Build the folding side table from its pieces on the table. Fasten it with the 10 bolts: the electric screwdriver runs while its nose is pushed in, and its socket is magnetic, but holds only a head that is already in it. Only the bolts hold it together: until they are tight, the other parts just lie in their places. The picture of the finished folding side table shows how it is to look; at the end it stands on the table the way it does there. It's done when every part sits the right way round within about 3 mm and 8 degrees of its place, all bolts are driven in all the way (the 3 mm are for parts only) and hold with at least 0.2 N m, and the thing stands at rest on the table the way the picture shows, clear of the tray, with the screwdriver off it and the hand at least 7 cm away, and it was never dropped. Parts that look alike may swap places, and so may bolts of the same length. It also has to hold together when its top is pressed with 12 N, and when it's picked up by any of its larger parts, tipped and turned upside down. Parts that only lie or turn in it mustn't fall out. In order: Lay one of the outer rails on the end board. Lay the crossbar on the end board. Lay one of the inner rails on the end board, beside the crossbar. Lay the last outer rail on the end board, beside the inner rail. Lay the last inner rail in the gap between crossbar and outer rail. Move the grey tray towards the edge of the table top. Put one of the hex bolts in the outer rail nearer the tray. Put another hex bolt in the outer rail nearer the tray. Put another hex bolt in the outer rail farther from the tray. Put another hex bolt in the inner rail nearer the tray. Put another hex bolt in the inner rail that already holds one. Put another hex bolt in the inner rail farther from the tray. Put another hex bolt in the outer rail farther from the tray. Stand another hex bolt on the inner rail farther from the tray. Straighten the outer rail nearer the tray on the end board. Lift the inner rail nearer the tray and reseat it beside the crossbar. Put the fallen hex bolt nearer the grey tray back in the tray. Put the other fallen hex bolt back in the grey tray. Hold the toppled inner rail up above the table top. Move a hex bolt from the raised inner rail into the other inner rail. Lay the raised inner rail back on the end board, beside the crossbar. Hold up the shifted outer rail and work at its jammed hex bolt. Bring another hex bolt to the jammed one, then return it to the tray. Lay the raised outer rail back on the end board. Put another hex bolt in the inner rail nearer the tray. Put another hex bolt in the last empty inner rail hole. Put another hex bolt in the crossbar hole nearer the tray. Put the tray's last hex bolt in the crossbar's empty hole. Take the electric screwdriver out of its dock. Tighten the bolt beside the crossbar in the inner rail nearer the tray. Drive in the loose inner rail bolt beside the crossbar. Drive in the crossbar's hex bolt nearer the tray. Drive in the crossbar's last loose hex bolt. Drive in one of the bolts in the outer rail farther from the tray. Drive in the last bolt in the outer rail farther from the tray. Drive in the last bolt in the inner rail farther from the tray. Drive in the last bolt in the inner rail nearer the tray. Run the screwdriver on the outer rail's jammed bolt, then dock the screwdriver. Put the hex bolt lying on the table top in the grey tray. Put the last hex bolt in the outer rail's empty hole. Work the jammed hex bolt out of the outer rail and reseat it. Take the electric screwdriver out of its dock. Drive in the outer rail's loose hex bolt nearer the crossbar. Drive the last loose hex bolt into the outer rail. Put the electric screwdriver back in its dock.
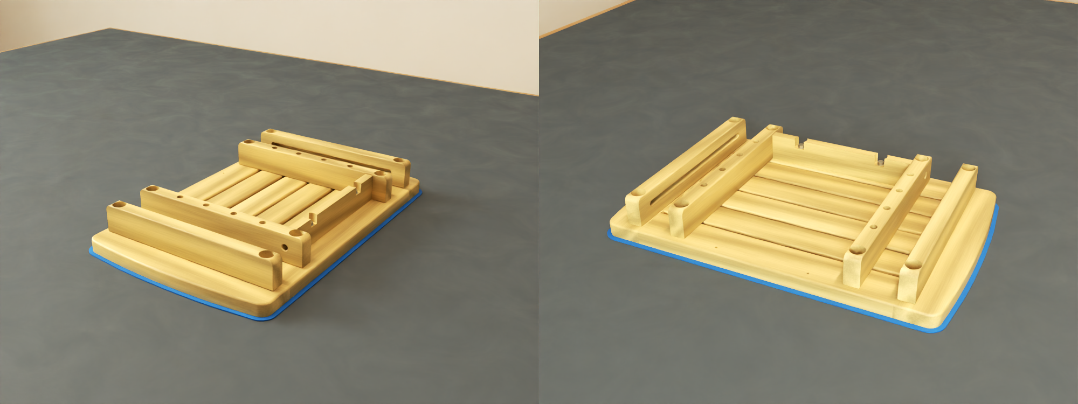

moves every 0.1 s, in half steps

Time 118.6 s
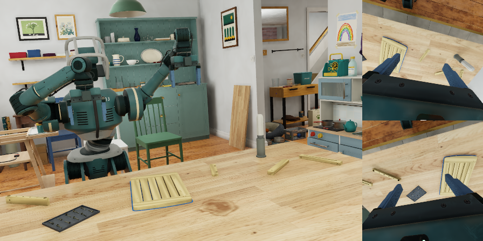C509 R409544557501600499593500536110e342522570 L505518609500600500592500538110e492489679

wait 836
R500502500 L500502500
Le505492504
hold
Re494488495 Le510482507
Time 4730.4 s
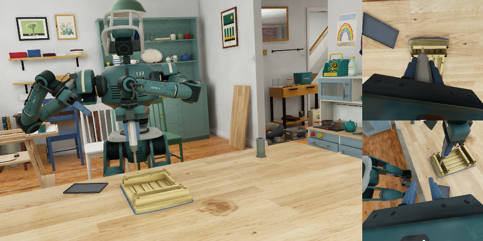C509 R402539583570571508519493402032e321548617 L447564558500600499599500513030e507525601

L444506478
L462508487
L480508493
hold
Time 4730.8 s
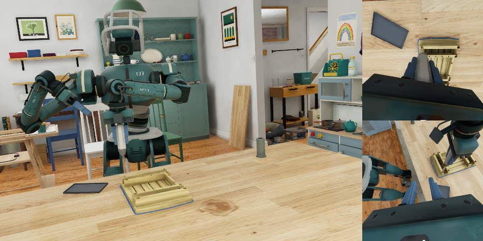C509 R402539583570571508519492402032e321548617 L438566555500600499599500513030e497525600

hold
hold
hold
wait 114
L499502502
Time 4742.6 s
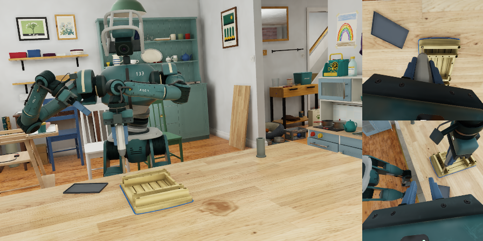C509 R402539583570571508519493402032e321548617 L438566555500600499599500513030e497525600

L497508500
L497512500
L499512502
L499510502
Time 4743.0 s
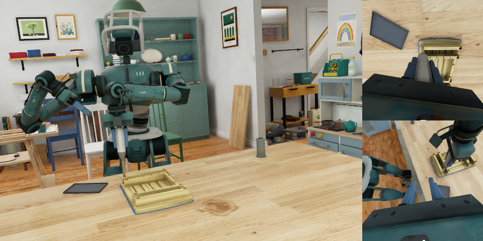C509 R402539583570571508519493402032e321548617 L438569555500600499599500513030e497526600

L500512500
L500512500
L500514500
L500514500
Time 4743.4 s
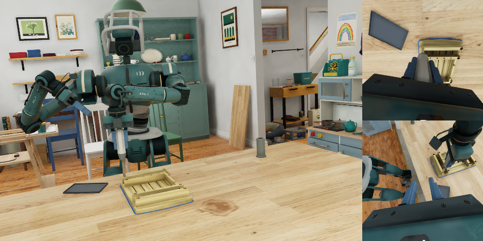C509 R402538583570571508519492402032e321548617 L438571555500600499599500513030e497527600

hold
L500510500
L500510500
hold
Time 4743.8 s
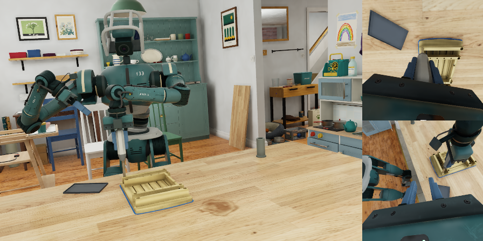C509 R402539583570571508519492402032e321548617 L438571555500600499599500513030e497528600

L500512500
hold
hold
L500512500
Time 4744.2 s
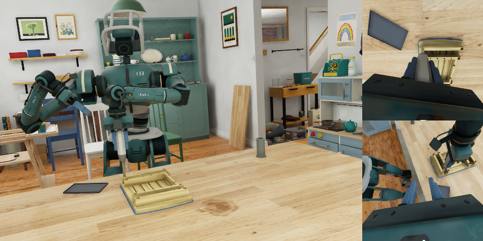C509 R402539583570571508519492402032e321548617 L438572555500600499599500513030e497528600

hold
hold
L499512502
hold
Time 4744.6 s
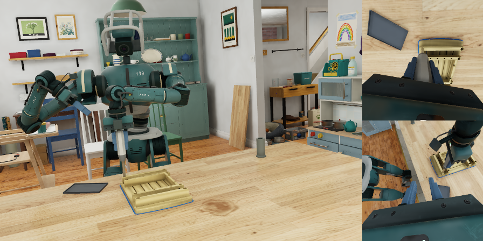C509 R402538583570571508519492402032e321548617 L438572555500600499599500513030e497528600

L500512500
L500514500
hold
hold
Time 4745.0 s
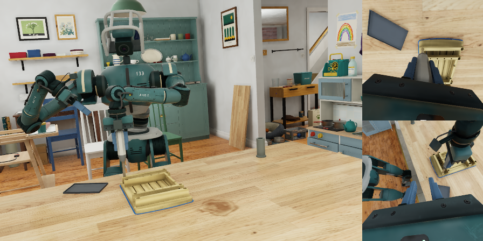C509 R402538583570571508519492402032e321548617 L438572555500600499599500513030e497528600

hold
hold
hold
hold
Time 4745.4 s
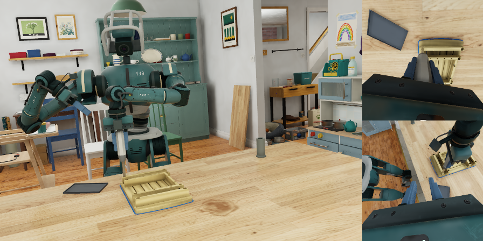C509 R402538583570571508519492402032e321548617 L438572555500600499599500513030e497528600

hold
L500514500
hold
hold
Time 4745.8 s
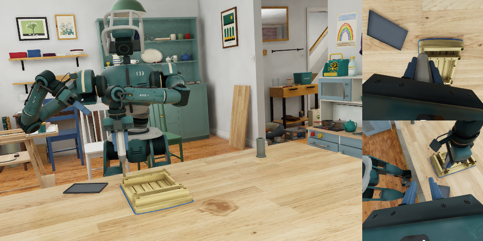C509 R402538583570571508519492402032e321548617 L438572555500600499599500513030e497528600

hold
hold
hold
hold
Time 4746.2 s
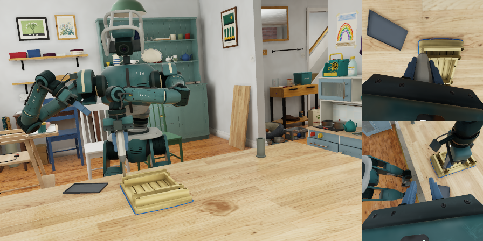C509 R402538583570571508519492402032e321548617 L438573555500600499599500513030e497528600

L500514500
hold
hold
hold
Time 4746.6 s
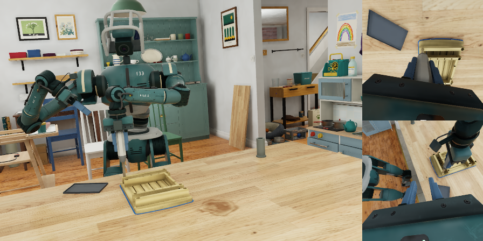C509 R402538583570571508519492402032e321548617 L438573555500600499599500513030e497528600

hold
L499514502
hold
hold
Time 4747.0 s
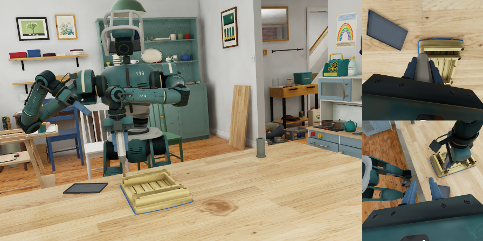C509 R402538583570571508519492402032e321548617 L438573555501600498599500513030e497528600

hold
L500514500
hold
hold
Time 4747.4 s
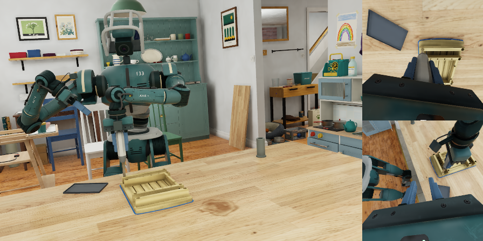C509 R402538583570571508519492402032e321548617 L438573555501600499599500513030e497528600

hold
hold
hold
hold
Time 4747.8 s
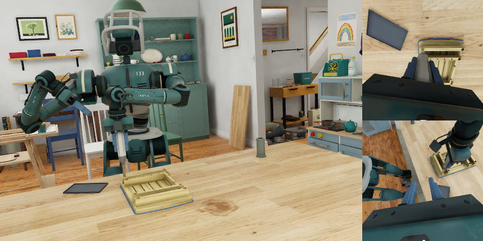C509 R402538583570571508519492402032e321548617 L438573555500600499599500513030e497528600

L500514500
hold
hold
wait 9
Le415654549
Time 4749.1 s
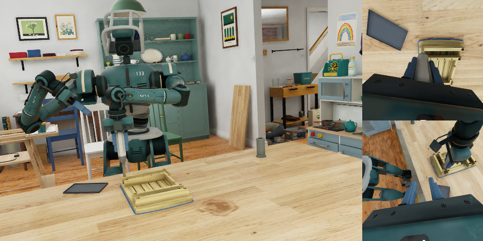C509 R402538583570571508519492402032e321548617 L438573555501600499599499512029e497528600

hold
hold
L508520499
L502514501
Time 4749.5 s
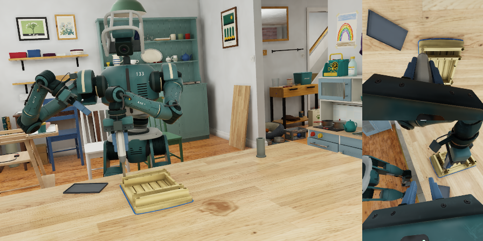C509 R402538583570571508519492402032e322548617 L438573555500600498599500512030e486547606

hold
hold
hold
hold
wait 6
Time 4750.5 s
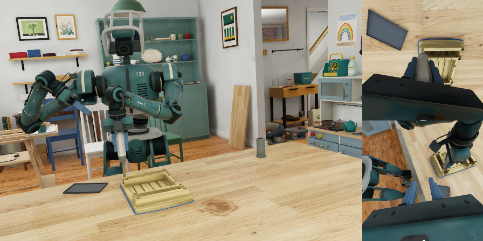C509 R402538583570571508519492402032e322548617 L438573555501600498599500513030e486547606

hold
hold
hold
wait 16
L500508500
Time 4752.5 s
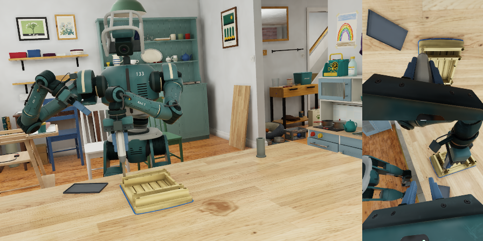C509 R402538583570571508519492402032e322548617 L438573555501600498599500513030e486547606

L500500500e508494499
L500492500
L499488502e509486494
L499482502
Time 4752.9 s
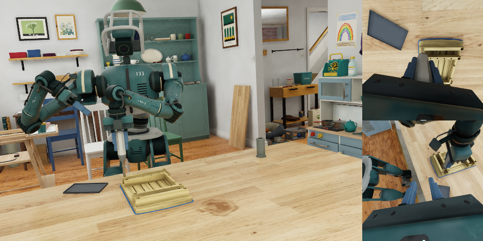C509 R402539583570571508519493402032e321548617 L438572555500600499599500513030e487545605

L499472502e507476490
L499464502e511470488
L500462500e512466487
L500472500
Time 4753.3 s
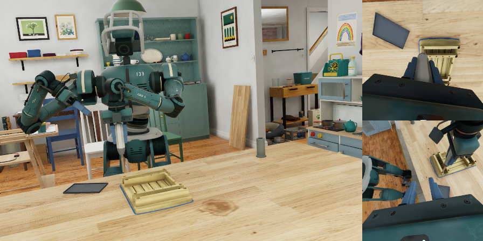C509 R402539583570571508519493402032e322548617 L437564555500600499599500513030e489539603

hold
hold
hold
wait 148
L504492501e508492499
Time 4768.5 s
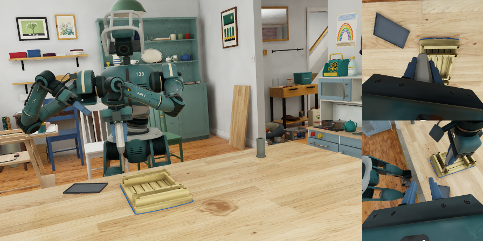C509 R402539583570571508519493402032e322548617 L437564555500600499599500513030e489538602

L513478502500496500500e519482495
L530468507500490500500e538472493
L553464513500486500500e565468497
L575466517500484500500e590462503
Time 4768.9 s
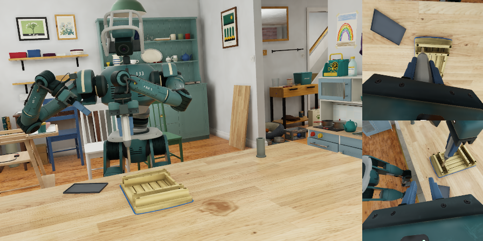C509 R402539583570571508519492402032e321548617 L446558557500600498598500520030e498533601

L591472522500480500500e604460511
L597474524500480500500e608456519
L597478524500480500500e605452527
L599482522503480500500e601448536
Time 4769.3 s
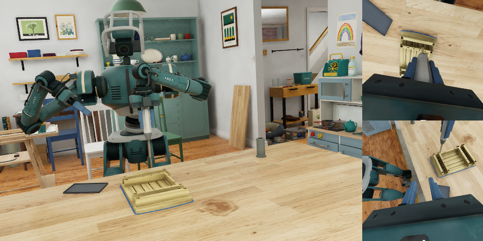C509 R402539583570571508519492402032e322548617 L466553562501600498594500534030e520524605

Re499494502 L601484522503480500500e595444547
L601486522500478500500e590444553
L599486522500478500500e581452559
L597490524500480500500
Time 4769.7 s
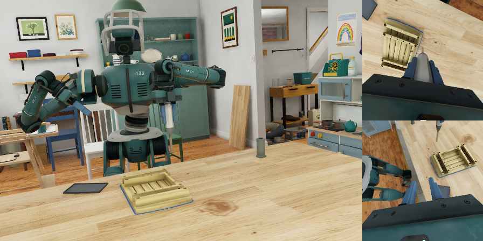C509 R402539583570571508519493402032e321547618 L485551567501600499588500547030e539513617

L600490523500480500500
L601492526500480500500
L597492524500480500500e551494562
Re501504496 L597494524501480498500
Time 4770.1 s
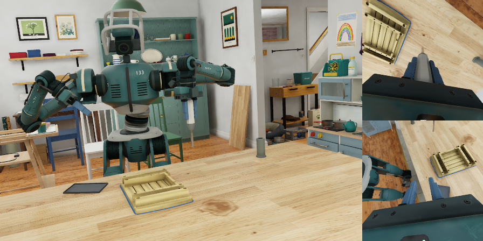C509 R402538583570571508519492402032e321547618 L509549573501600498579501561030e552513630

L597496521501480498500e540498560
L599498522500480500500
L597494524500480500500
L598498527500480500500
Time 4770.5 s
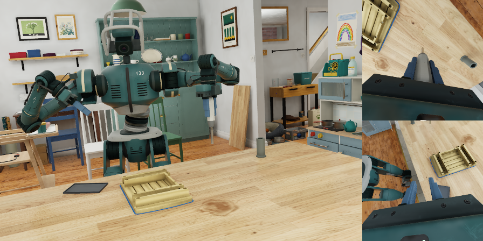C509 R402538583570571508519492402032e321547618 L530549578501600499569500572030e560513643

L600500523500480500500
L599504522501480498500
L590504521501482498500
L571506519498484499500
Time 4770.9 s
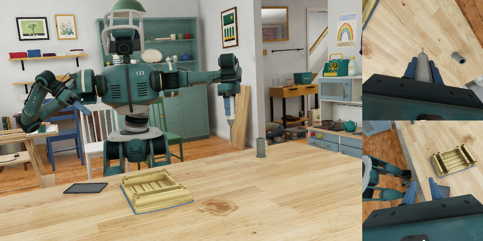C509 R402539583570571508519493402032e321547618 L551550583501600499558500581030e564513654

L550510513498488499500
L530510507
L512506501500498500500
hold
